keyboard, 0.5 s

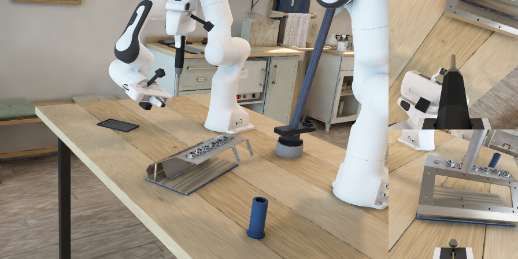R -85 431 1583, 71 29 -64, -60 -24 -77, 2. L -29 200 1535, 0 100 0, -30 0 -96, 28. Camera 595, 3 31 95, 100 -8 0

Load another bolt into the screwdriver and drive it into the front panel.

R> d41 r9 s36 i6 e3 l10 x2 L> x28
